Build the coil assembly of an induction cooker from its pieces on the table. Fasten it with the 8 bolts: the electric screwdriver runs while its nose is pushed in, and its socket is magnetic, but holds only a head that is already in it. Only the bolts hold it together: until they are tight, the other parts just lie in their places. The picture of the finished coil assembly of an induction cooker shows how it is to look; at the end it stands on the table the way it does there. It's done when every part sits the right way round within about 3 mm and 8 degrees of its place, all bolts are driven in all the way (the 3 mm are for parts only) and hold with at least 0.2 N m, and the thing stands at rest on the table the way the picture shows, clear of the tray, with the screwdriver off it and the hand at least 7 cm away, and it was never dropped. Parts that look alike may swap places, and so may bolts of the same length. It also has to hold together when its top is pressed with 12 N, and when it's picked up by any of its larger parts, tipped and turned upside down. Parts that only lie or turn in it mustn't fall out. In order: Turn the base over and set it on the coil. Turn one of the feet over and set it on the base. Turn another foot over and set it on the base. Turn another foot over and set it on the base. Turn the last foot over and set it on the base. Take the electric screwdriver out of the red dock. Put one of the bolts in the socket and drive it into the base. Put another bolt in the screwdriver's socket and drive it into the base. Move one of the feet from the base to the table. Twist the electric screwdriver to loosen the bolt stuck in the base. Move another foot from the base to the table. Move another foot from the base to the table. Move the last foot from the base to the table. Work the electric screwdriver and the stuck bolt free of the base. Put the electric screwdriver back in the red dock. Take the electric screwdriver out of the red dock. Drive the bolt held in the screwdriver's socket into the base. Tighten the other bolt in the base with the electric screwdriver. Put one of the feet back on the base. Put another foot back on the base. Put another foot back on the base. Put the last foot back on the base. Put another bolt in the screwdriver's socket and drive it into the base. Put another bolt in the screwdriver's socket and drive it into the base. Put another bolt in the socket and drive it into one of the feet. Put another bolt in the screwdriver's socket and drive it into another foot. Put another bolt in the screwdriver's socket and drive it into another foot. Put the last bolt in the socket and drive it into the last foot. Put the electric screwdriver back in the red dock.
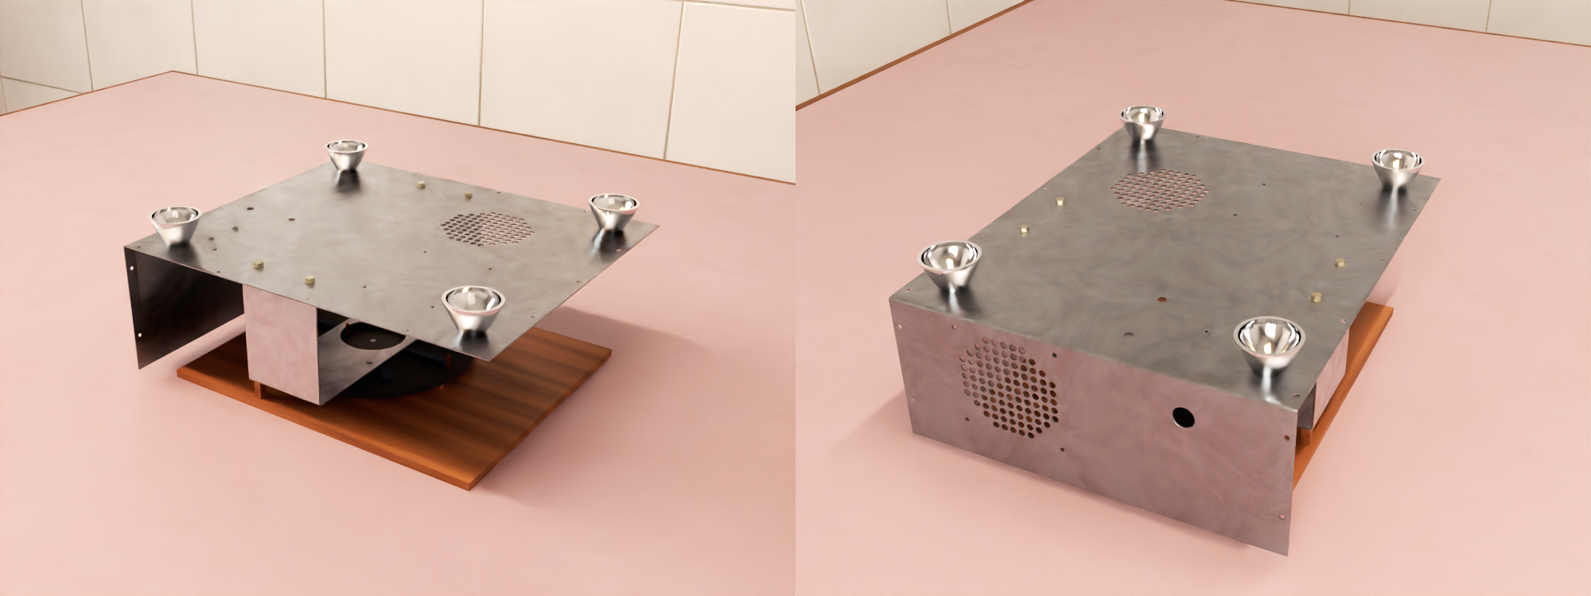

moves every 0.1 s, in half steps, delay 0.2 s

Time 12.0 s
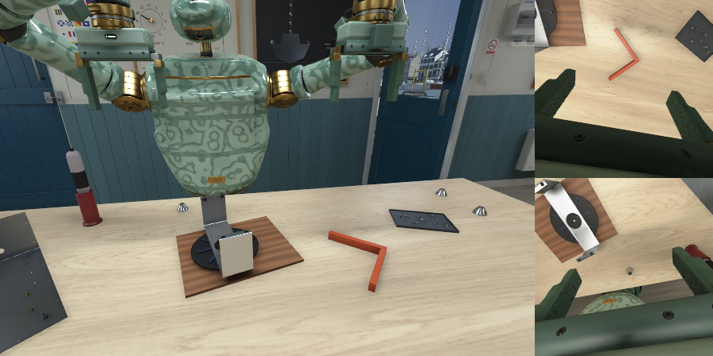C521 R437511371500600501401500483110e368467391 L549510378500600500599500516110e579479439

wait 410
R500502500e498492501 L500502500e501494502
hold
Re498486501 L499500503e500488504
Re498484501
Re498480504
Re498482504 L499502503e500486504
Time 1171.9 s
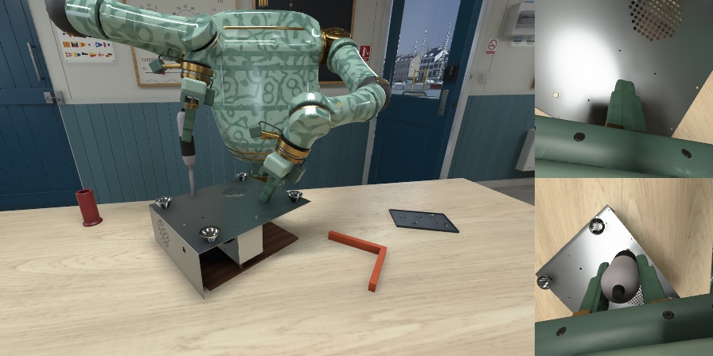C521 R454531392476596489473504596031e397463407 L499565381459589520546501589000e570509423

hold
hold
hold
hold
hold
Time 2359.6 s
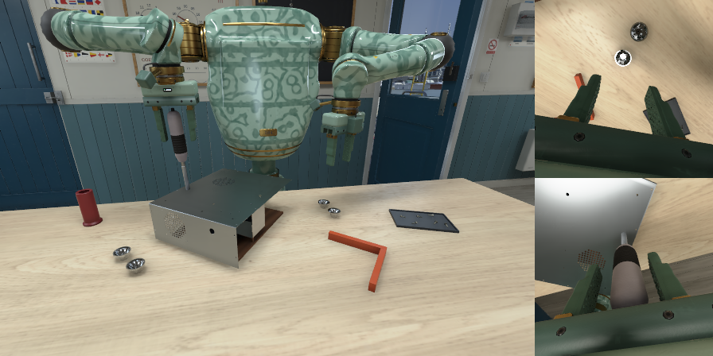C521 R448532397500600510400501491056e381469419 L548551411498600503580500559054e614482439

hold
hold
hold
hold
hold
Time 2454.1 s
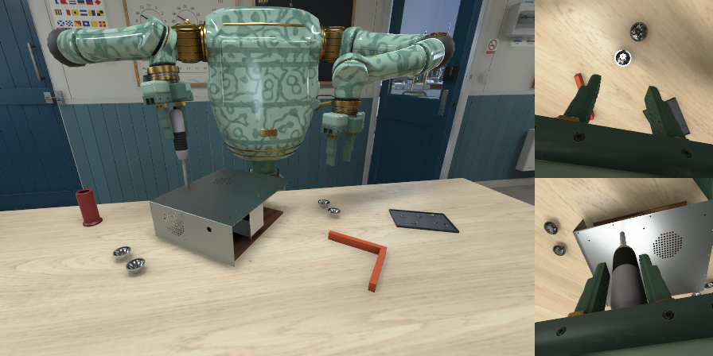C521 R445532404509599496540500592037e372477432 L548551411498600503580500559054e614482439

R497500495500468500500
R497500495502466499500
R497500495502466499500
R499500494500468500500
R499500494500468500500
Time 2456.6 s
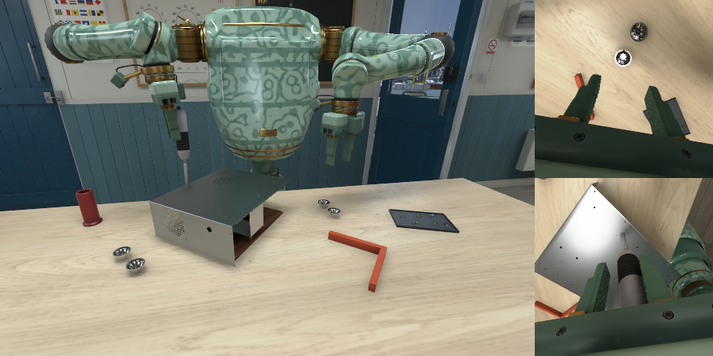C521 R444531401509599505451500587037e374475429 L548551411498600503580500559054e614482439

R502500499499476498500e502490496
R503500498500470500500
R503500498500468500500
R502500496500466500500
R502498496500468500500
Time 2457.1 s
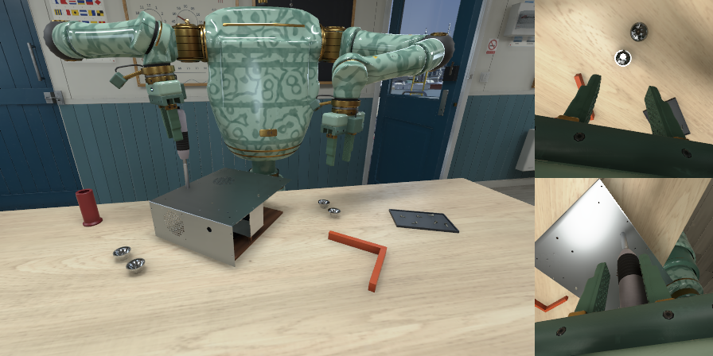C521 R445532401508599507433500575037e375473427 L548551411498600503580500559054e614482439

R503498498500468500500
R506500499500468500500
R503500498500466500500
R502500499500466500500
R503500501500468500500
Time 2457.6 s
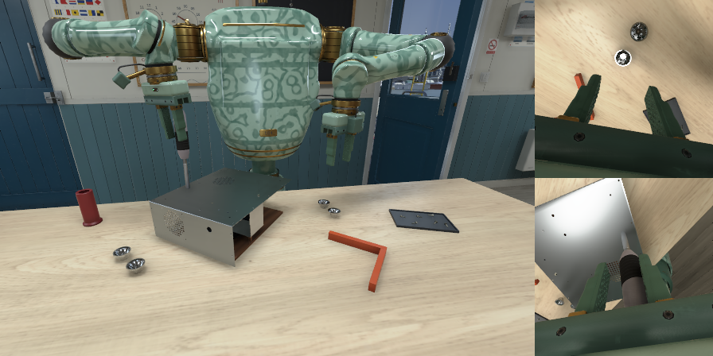C521 R446532400505599509413500550037e377473425 L548551411498600503580500559054e614482439

R504498500500468500500
R504498500500468500500
R503500501500468500500
R503500501500468500500
R504498500500468500500
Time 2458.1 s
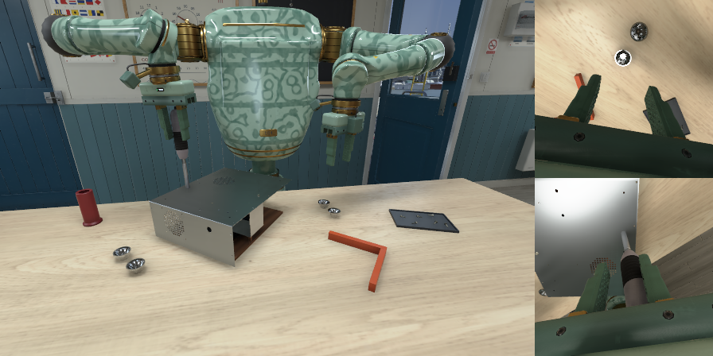C521 R447532400503599510402500520037e379472422 L548551411498600503580500559054e614482439

R504498500500468500500
R504498500500468500500
R503498501500468500500
R503500501500466500500
R504500502500466500500
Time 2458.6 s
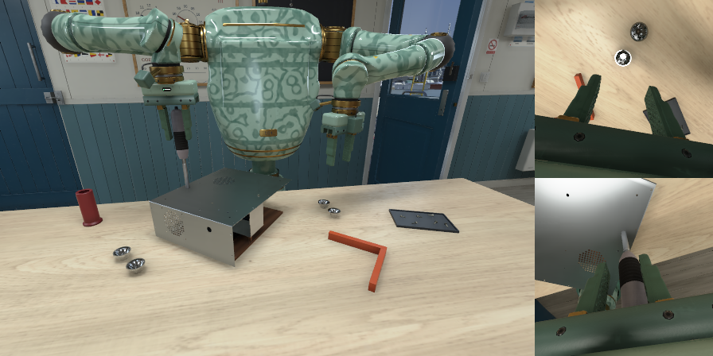C521 R448531399499599511401501489037e381470420 L548551411498600503580500559054e614482439

R504500502500468500500
R501500502500478500500
hold
R501498502
hold
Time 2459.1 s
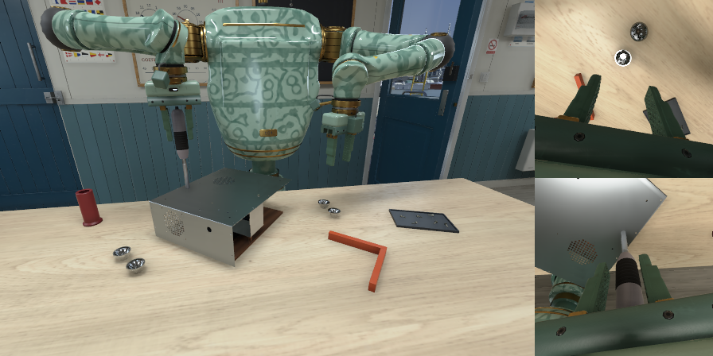C521 R448532400497599510406501466037e382469418 L548551411498600503580500559054e614482439

hold
hold
hold
hold
hold
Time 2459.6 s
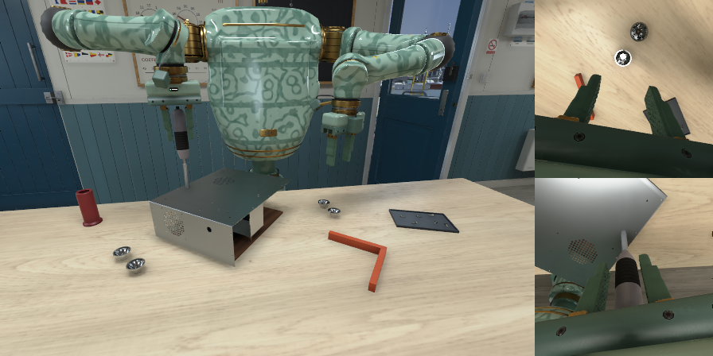C521 R448531400497599510406501467037e382469418 L548551411498600503580500559054e614482439

hold
hold
hold
hold
R500500500500500500520
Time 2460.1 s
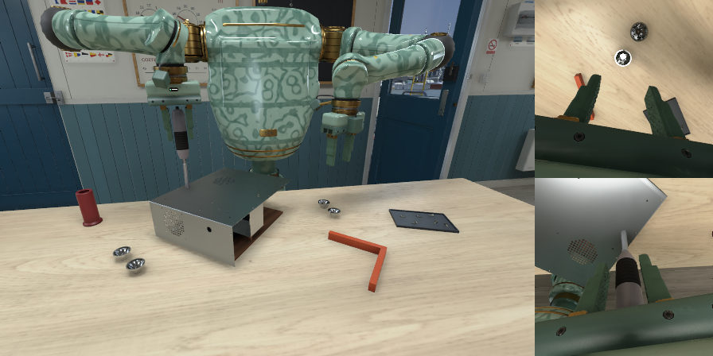C521 R448531400497599510406501467037e382469418 L548551411498600503580500559054e614482439

hold
hold
hold
hold
hold
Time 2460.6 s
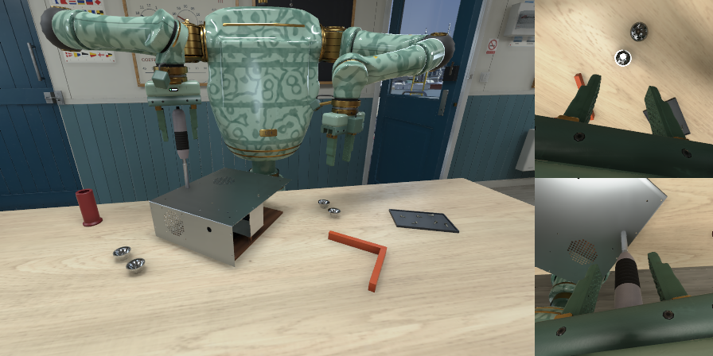C521 R448532400497599510406501467057e382469418 L548551411498600503580500559054e614482439

hold
hold
hold
hold
hold
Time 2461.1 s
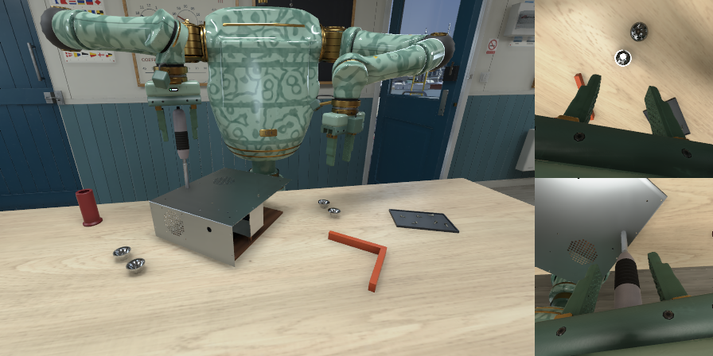C521 R448532400497599510406501467057e382469418 L548551411498600503580500559054e614482439

hold
hold
hold
hold
hold
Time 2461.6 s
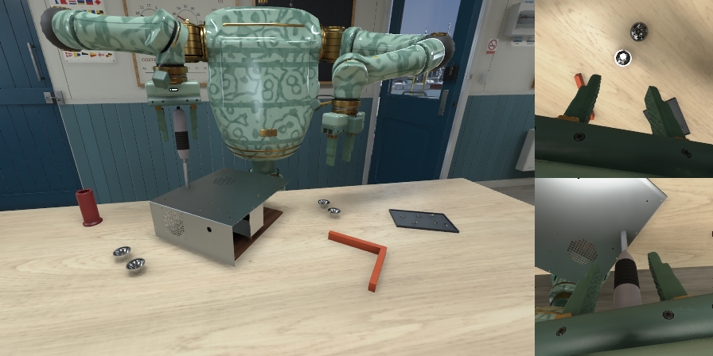C521 R448532400497599510406501467057e382469418 L548551411498600503580500559054e614482439

hold
hold
hold
hold
hold
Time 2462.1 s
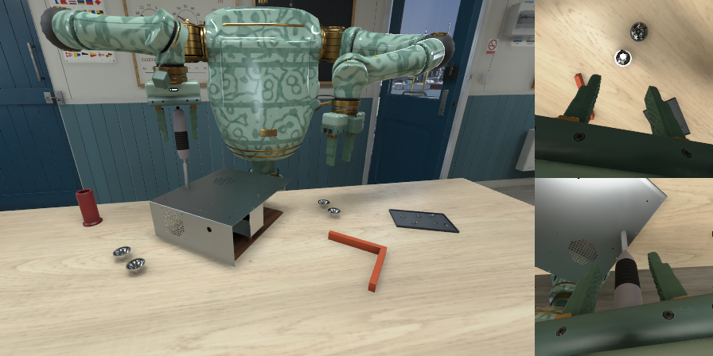C521 R448532400497599510406501467057e382469418 L548551411498600503580500559054e614482439

hold
hold
hold
hold
hold
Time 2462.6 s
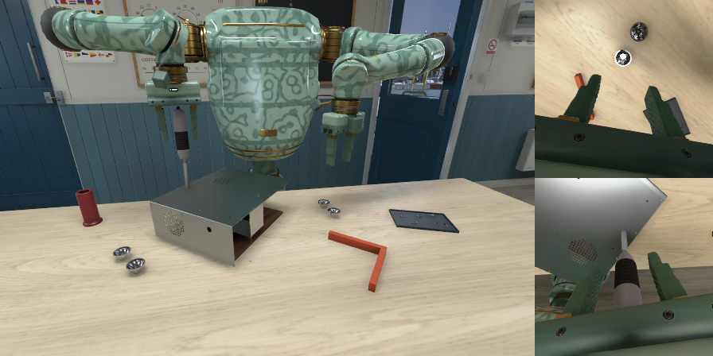C521 R448532400497599510406501467057e382469418 L548551411498600503580500559054e614482439

hold
hold
hold
hold
hold
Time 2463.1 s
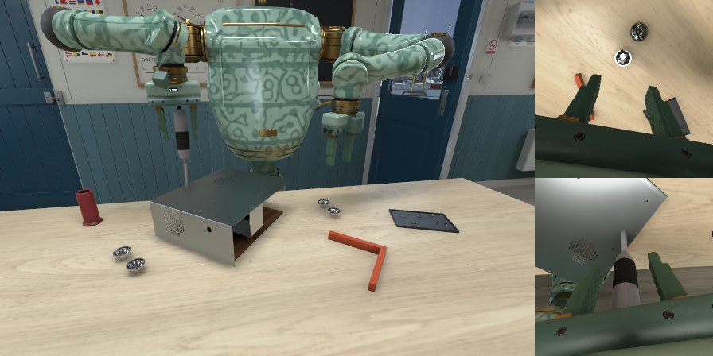C521 R448532400497599510406501467057e382469418 L548551411498600503580500559054e614482439

hold
hold
hold
hold
hold
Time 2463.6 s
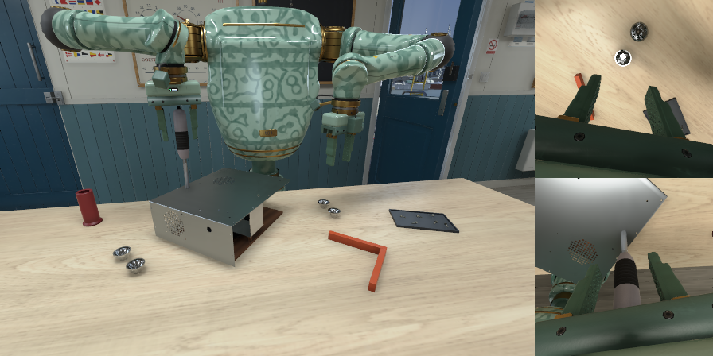C521 R448532400497599510406501467057e382469418 L548551411498600503580500559054e614482439

hold
hold
hold
hold
hold
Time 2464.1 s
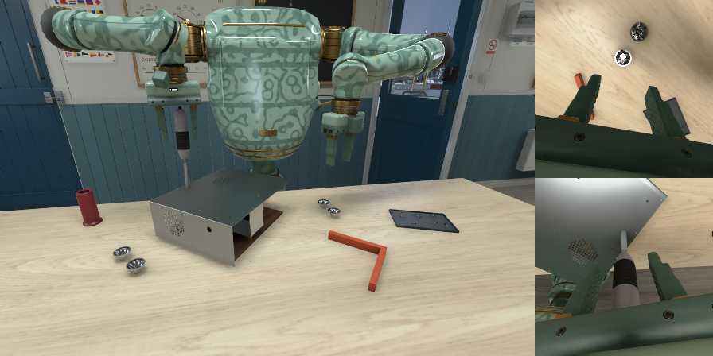C521 R448532400497599510406501467057e382469418 L548551411498600503580500559054e614482439

hold
hold
hold
hold
hold
